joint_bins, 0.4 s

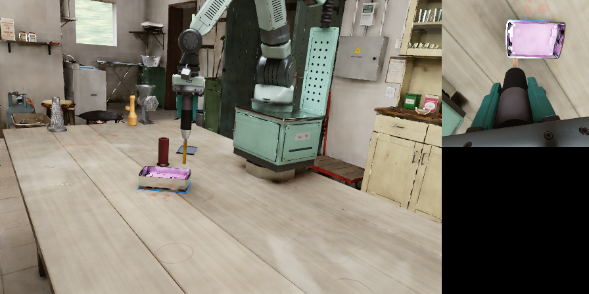R joints -25 22 -35 131 23 33 87, 349 -60 229, 0 0 -100, 91 -42 0, 36. Camera 884 850 420, -58 -77 -27, -81 58 8

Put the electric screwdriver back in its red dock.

151 120 104 115 119 153 132 1
